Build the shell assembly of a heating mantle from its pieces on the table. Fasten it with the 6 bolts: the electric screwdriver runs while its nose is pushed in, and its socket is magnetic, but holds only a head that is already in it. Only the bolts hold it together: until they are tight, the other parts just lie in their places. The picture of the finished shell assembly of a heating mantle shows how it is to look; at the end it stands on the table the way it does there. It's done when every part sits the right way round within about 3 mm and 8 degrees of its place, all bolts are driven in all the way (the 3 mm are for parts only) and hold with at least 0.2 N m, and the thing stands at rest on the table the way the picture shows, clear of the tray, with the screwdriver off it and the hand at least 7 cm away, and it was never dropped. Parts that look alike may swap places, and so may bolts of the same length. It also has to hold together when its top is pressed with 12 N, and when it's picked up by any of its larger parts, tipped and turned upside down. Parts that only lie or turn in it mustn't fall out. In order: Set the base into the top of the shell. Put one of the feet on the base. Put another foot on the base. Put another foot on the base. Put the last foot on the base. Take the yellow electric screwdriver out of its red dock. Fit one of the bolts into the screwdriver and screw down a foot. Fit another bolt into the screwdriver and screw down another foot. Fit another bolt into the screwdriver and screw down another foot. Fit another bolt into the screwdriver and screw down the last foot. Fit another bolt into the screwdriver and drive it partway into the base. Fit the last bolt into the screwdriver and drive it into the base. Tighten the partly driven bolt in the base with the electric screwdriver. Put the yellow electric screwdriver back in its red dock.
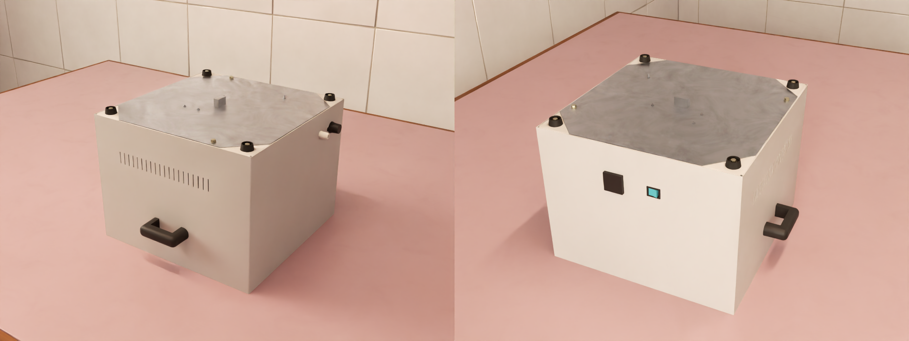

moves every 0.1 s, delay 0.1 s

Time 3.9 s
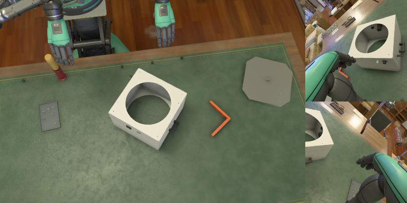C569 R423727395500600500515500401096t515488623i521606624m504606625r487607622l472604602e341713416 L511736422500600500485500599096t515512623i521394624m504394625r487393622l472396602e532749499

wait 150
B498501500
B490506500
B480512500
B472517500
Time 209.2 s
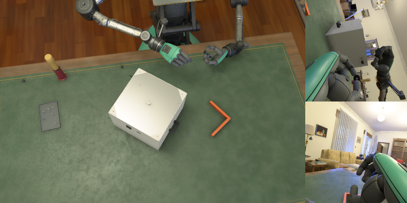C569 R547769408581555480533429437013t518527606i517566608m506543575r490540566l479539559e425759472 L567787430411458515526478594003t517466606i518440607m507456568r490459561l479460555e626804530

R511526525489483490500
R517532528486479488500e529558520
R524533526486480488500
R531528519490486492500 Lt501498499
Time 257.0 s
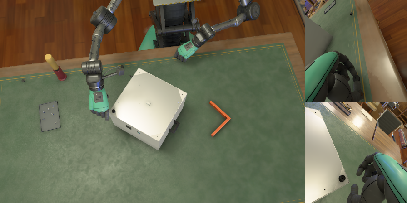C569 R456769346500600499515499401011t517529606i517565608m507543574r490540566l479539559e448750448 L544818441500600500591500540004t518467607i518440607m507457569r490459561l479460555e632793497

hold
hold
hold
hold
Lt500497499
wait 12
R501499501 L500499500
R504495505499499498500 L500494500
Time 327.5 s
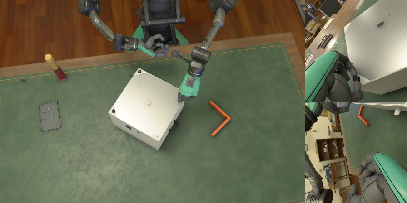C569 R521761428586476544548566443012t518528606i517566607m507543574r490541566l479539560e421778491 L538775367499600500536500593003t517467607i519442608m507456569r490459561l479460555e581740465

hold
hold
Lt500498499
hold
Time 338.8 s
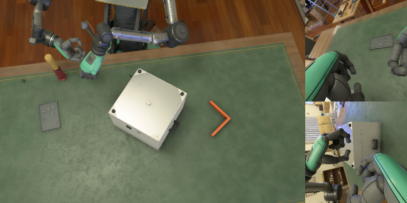C569 R431748411596475511525566429012t518528606i517566607m507543574r490541566l479539560e358775500 L440756384501600500567499574010t517471606i518435608m507457574r490460566l479461559e529746426

hold
hold
hold
hold
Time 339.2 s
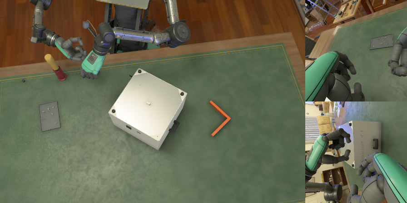C569 R432748411596476511525566429012t518528606i517566607m507543574r490541566l479539560e358775500 L441756384500600500567500574010t517471606i518435608m507457574r490460566l479461559e529746426

hold
hold
hold
hold
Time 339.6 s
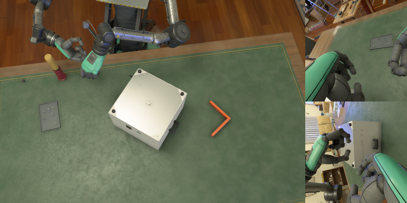C569 R432748411596476511525566429012t518528606i517566607m507543574r490541566l479539560e358775500 L441756384500600500567500574010t517471606i518435608m507457574r490460566l479461559e529746426

hold
hold
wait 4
R498499500
R492498501500500503500
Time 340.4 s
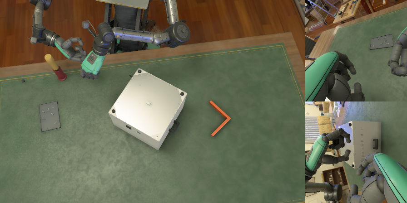C569 R432748411596476511525566429012t518528606i517566607m507543574r490541566l479539560e358775500 L441756384500600500567500574010t517471606i518435608m507457574r490460566l479461559e529746426

R482496502500500507500
R467493502499501513500
R453492502499501518500
R447491503499500520500
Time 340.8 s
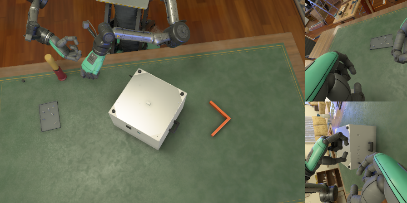C569 R425747411598485511518568429012t518528606i517566607m507543574r490541566l479539560e354770501 L441756384500600500567500574010t517471606i518435608m507457574r490460566l479461559e529746426

R446491504499500520500t500501500
R447492504499500520500t499500500
R447494504499500520500
R447495503499500521500
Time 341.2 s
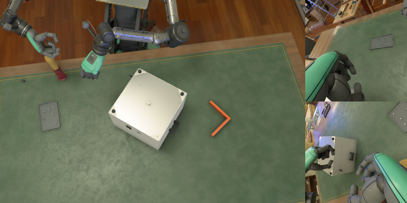C569 R400745412598518510495569427012t517528606i517566607m507543574r490541566l479539560e343755503 L441756384500600500567500574010t517471606i518435608m507457574r490460566l479461559e529746426

R447496502499501521500t500501500
R447498502499501520500t501500500
R448502502499500520500
R450509502499500521500
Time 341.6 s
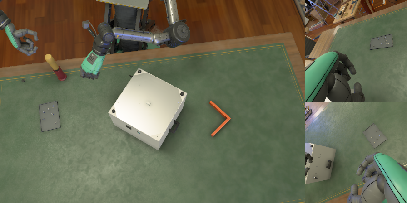C569 R377745413589545508475563426011t517528606i517566607m507543574r490541566l479539560e339746504 L441756384500600500567500574010t517471606i518435608m507457574r490460566l479461559e529746426

R453517501499501521500
R459528501499501521500
R465536501499501521500
R471542502499500521500
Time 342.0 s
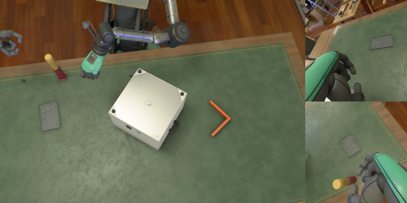C569 R357754413572569506457551425012t518528606i517566607m507543574r490541566l479539560e337742508 L441756384500600500567500574010t517471606i518435608m507457574r490460566l479461559e529746426

R475544502499500521500
R478546501499501521500
R479547501499501521500
R479548501498501521500
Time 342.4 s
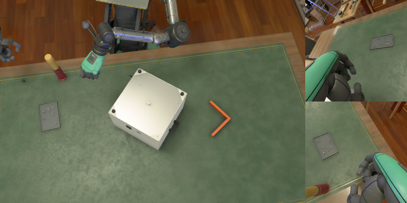C569 R347771413552586505445537425012t518528606i517566607m507543574r490541566l479539560e336741512 L441756384500600500567500574010t517471606i518435608m507457574r490460566l479461559e529746426

R480548502498501521500
R482548502499501520500
R483548501499501520500
R484543500498501518500
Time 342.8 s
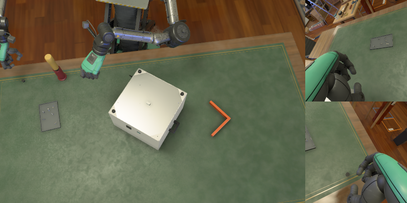C569 R337791413524597502436518425012t518528606i517566607m507543574r490541566l479539560e336742516 L441756384500600500567500574010t517471606i518435608m507457574r490460566l479461559e529746426

R486536500498500516500
R491526501499500511500
R495517501500500507500
R498508501
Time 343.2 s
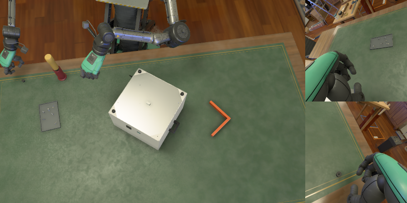C569 R330807413502600500434501425012t518528606i517566607m507543574r490541566l479539560e338747517 L441756384500600500567500574010t517471606i518435608m507457574r490460566l479461559e529746426

hold
hold
hold
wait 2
R500500500
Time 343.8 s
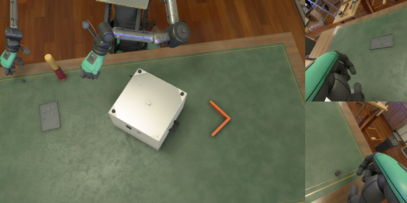C569 R329809413500600501434500425012t518528606i517566607m507543574r490541566l479539560e338748517 L441756384500600500567500574010t517471606i518435608m507457574r490460566l479461559e529746426

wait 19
R501502498
R502506495
R503512491499501501500
R503517486
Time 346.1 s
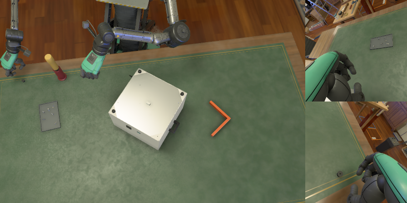C569 R330811411500600500434500425012t518528606i517566607m507543574r490541566l479539560e340751515 L441756384500600500567500574010t517471606i518435608m507457574r490460566l479461559e529746426

R505520484
R506520485
R505519489e507511489
R503516494
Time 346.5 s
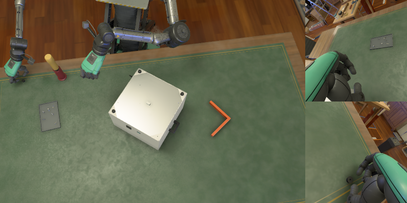C569 R332820405499600500433500426012t518528606i517566607m507543574r490541566l479539560e344758509 L441756384500600500567500574010t517471606i518435608m507457574r490460566l479461559e529746426

R501511498
R500508500
hold
hold
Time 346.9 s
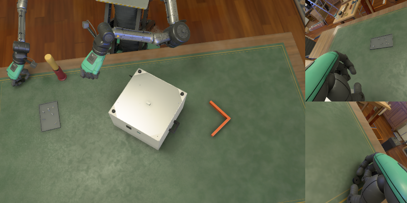C569 R332824405499600500433499426012t518528606i517566607m507543574r490541566l479539560e345760508 L441756384500600500567500574010t517471606i518435608m507457574r490460566l479461559e529746426

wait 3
R500500500
R500501500
R500502500
R500503500
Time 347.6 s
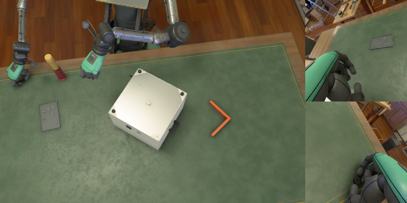C569 R332824405499600500433499426012t518528606i517566607m507543574r490541566l479539560e345760508 L441756384500600500567500574010t517471606i518435608m507457574r490460566l479461559e529746426

R500500500i500499501
hold
hold
R500500501
hold
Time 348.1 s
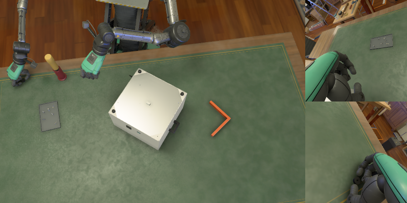C569 R332824405499600500433499426011t518528606i517565608m507543574r490541566l479539560e345760508 L441756384500600500567500574010t517471606i518435608m507457574r490460566l479461559e529746426

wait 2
Rt500504500i501496500
R501500500t500502499i501497499m500500499r500500499l500500499
Rt500502499m500500497r500500497l500500498
R502500500t500502499i500499499l501500497
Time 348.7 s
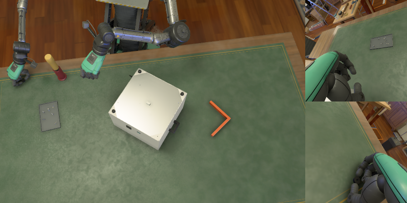C569 R332824405499600500433499426007t518530606i518562607m507543573r490541565l479539559e345760508 L441756384500600500567500574010t517471606i518435608m507457574r490460566l479461559e529746426

Rm500500497r500500497
Rt500501500i500499500m500500497r500500497l500501498
Rt500501500
Ri500498500m500501498l500501499
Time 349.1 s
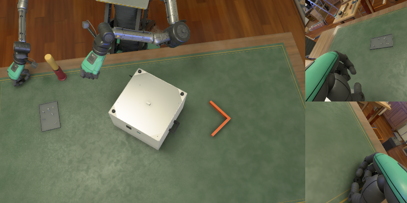C569 R333824405499600500433499426006t518532605i518562607m507543569r490541561l479540556e345760508 L441756384500600500567500574010t517471606i518435608m507457574r490460566l479461559e529746426

Rt500501500
Rt500501500l500500499
Rt500502500i500498500
R500500500
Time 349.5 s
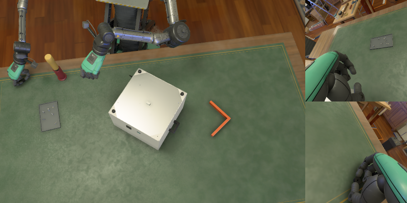C569 R333824405499600500433499426005t518533606i518561607m507544568r490541561l479540555e345760508 L441756384500600500567500574010t517471606i518435608m507457574r490460566l479461559e529746426

hold
R500501501
Rr500501500
Ri500498499
hold
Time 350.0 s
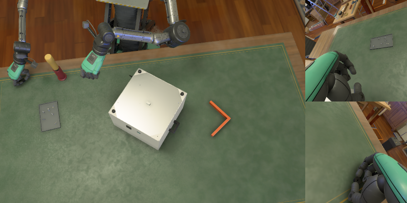C569 R333824405499600499433499426005t518533606i518561607m507544568r490541561l479540555e345760508 L441756384500600500567500574010t517471606i518435608m507457574r490460566l479461559e529746426

R500500500
hold
hold
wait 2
R500496500
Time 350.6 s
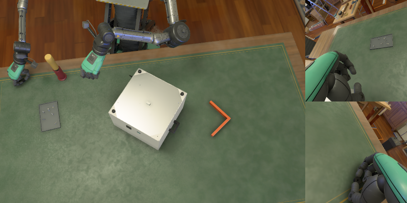C569 R333824405499600500433499426005t518533606i518561607m507544568r490542561l479540555e345760508 L441756384500600500567500574010t517471606i518435608m507457574r490460566l479461559e529746426

R500491500
R499488500t500502499
R499488500
R499492500
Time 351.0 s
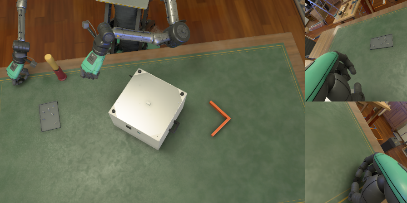C569 R332821405499600500433499426004t518533606i518561607m507544568r490542561l479540555e344758508 L441756384500600500567500574010t517471606i518435608m507457574r490460566l479461559e529746426

R500496500
hold
hold
hold
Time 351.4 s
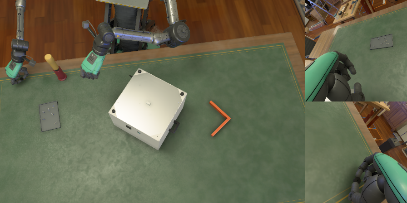C569 R332819405499600500433499426004t518533606i518561607m507544568r490542561l479540555e344758508 L441756384500600500567500574010t517471606i518435608m507457574r490460566l479461559e529746426

hold
hold
Ri500498500
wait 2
Rt500502499
hold
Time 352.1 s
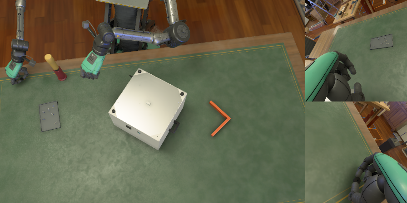C569 R332819405499600500433499426004t518533606i518561608m507544568r490542561l479540555e344758508 L441756384500600500567500574010t517471606i518435608m507457574r490460566l479461559e529746426

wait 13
Ri501497499
hold
hold
Ri500498499
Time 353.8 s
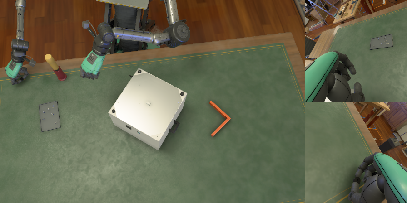C569 R332819405499600500433499426004t518533606i519560608m507544568r490542561l479540555e344758508 L441756384500600500567500574010t517471606i518435608m507457574r490460566l479461559e529746426

hold
hold
hold
hold
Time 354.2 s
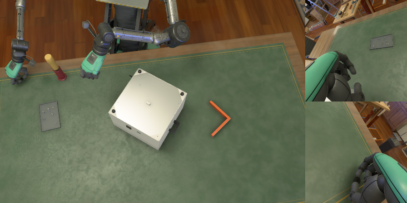C569 R332819405499600500433499426004t518533606i518560608m507544568r490542561l479540555e344758508 L441756384500600500567500574010t517471606i518435608m507457574r490460566l479461559e529746426

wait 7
Rt500502500
hold
hold
hold
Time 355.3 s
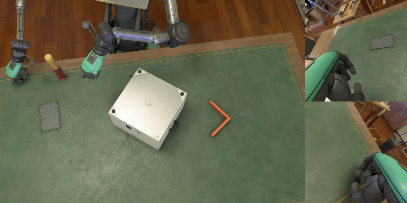C569 R332819405499600500433499426004t518533607i518560608m507544568r490542561l479540555e344758508 L441756384500600500567500574010t517471606i518435608m507457574r490460566l479461559e529746426

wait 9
Rt500503498
hold
hold
Rt500502499
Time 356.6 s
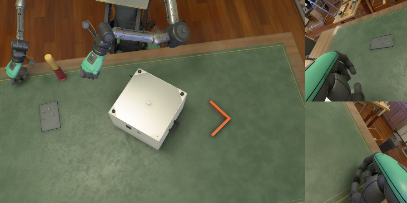C569 R332819405499600500433499426004t517533606i518560608m507544568r490542561l479540555e344758508 L441756384500600500567500574010t517471606i518435608m507457574r490460566l479461559e529746426

hold
hold
hold
hold
